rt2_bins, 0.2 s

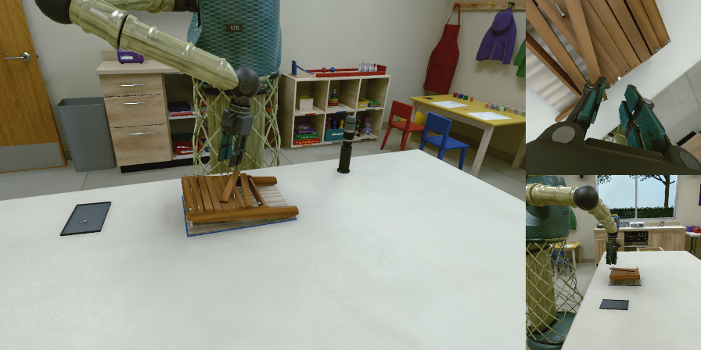R 545 -20 121, -1 -20 -98, -65 -74 16, 33. Base. Camera 1463 4 517, -89 8 -45, 8 100 2

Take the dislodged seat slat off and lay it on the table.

0 144 131 135 146 132 173 180 128 128 128
